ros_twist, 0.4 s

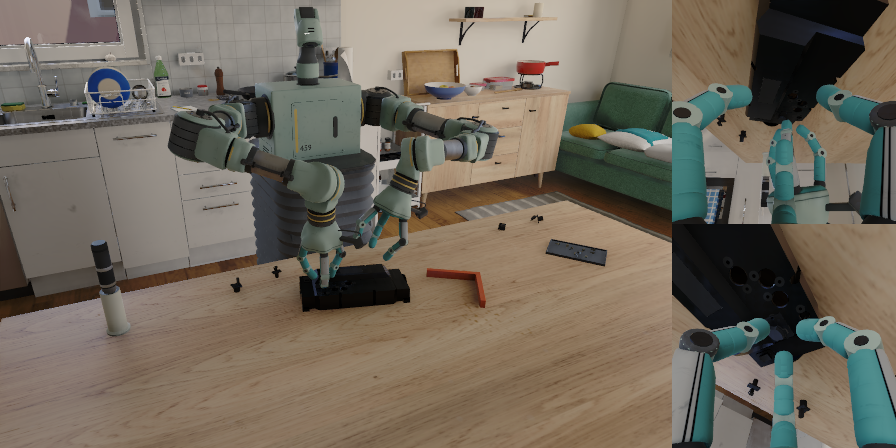R 501 -159 71, -12 5 -99, 23 -97 -8, 28, tips 0 -23 147, 18 10 146, -19 11 146. L 491 -24 113, 0 -45 -89, 87 45 -23, 63, tips 0 40 147, 34 -20 147, -34 -19 147. Base. Camera 1377 -513 625, -83 37 -41, 41 91 -1

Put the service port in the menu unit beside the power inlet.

right_twist: {linear: {x: 0.000, y: -0.001, z: 0.066}, angular: {x: 0.00, y: 0.00, z: 0.00}}
right_gripper: {position: 0.048}
right_thumb: {thumb_x: 0.000, thumb_y: -0.008, thumb_z: -0.001}
right_index: {index_x: 0.007, index_y: 0.004, index_z: -0.001}
right_middle: {middle_x: -0.006, middle_y: 0.005, middle_z: -0.001}
left_twist: {linear: {x: 0.000, y: 0.000, z: 0.000}, angular: {x: 0.00, y: 0.00, z: 0.00}}
left_gripper: {position: 0.064}
left_thumb: {thumb_x: 0.000, thumb_y: 0.000, thumb_z: 0.000}
left_index: {index_x: 0.000, index_y: 0.000, index_z: 0.000}
left_middle: {middle_x: 0.000, middle_y: 0.000, middle_z: 0.000}
cmd_vel: {linear: {x: 0.000, y: 0.000}, angular: {z: 0.000}}
